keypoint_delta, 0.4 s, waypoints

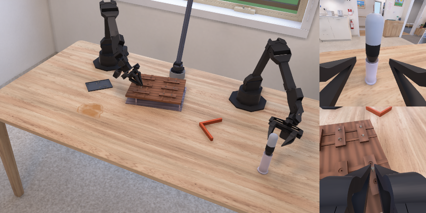R -66 978 1543, 60 74 -32, -40 -7 -91, 6. L 545 943 1066, -63 29 -72, -75 0 66, 62. Camera 1085, 2 59 81, 100 -4 0

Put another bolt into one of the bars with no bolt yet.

R518519498509484481510487494 L500500500500500500500500500
